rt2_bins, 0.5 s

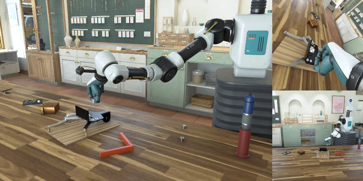R 407 -669 136, 0 0 -100, -64 -76 0, 4, tips 18 33 106, 18 59 108, 7 45 64, -10 42 57, -21 41 52. Base. Camera 1310 -188 474, -92 -29 -27, -30 95 0

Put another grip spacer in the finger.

0 130 120 85 128 128 128 255 128 128 128 128 128 128 128 128 128 128 128 128 128 128 128 128 128 128
